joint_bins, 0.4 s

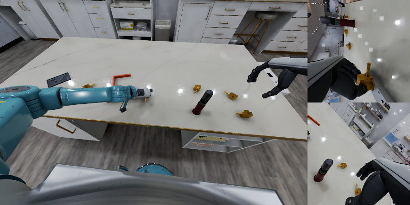R joints 48 76 -16 128 75 -83 32, 450 -339 272, 0 0 -100, 98 17 0, 59, tips 15 10 124, 21 84 125, 4 84 125. L joints 73 42 -94 104 17 -32 4, 568 106 46, 68 12 -73, -19 98 -2, 15, tips 16 -32 124, 21 -62 125, 5 -62 125. Torso joints 256. Base. Camera 160 7 539, 57 6 -82, 10 -100 0

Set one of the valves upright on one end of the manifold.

128 128 128 128 128 128 128 157 128 128 128 128 128 128 128 128 128 128 128 128 127 128 128 128 55 126 142 131 128 118 130 128 122 129 128 128 128 128
